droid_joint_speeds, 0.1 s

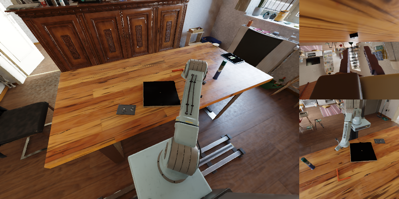R joints 39 64 0 72 -71 78 -69, 444 -485 61, -55 -43 -72, 61 -79 1, 33. Torso joints 513. Base. Camera 11 155 736, 59 -25 -77, -39 -92 0

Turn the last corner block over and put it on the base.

[-0.22, 0.19, -0.24, -0.16, -0.18, 0.28, -0.01, 0.54, 0.000, 0.000, 0.000, 0.00]
